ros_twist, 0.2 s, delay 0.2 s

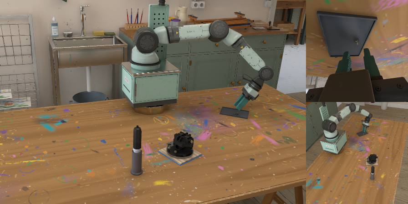R 220 422 53, -18 -50 -85, 94 -35 1, 30. Camera 1626 -619 775, -86 34 -39, 35 94 4

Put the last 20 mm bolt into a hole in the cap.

twist: {linear: {x: 0.003, y: -0.002, z: -0.013}, angular: {x: 0.02, y: 0.04, z: 0.00}}
gripper: {position: 0.025}
